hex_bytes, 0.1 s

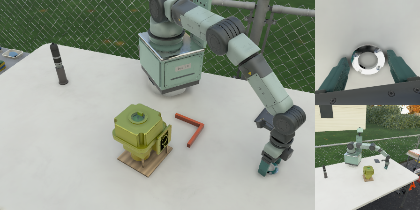R 395 797 610, 0 100 0, 78 0 63, 76. Camera 810, 0 65 76, 100 0 0

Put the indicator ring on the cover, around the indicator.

8008008008008008009E9
